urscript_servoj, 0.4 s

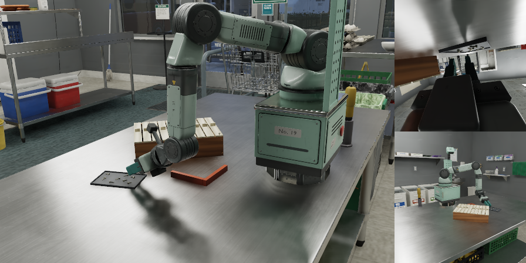R joints -57 70 0 107 -115 59 -4, 419 295 40, 87 -10 -49, 11 99 -1, 24. Camera -332 1118 513, 51 -80 -31, -85 -53 -3
servoj([-0.9941, 1.2193, 0.0001, 1.8621, -2.0034, 1.0254, -0.0674])
rq_move(189)

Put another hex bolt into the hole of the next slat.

servoj([-0.9894, 1.2383, -0.0057, 1.8508, -2.0271, 1.0229, -0.0559])
rq_move(225)
